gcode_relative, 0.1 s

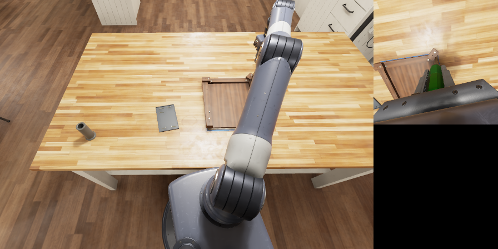R 618 -367 917, 0 1 -100, -6 -100 -1, 30. Base. Camera 7 138 1481, 50 -11 -86, -22 -98 0

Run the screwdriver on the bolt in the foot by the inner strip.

G91 G1 X0.0 Y0.0 Z0.0 A0.0 B0.0 C0.0 S0.0
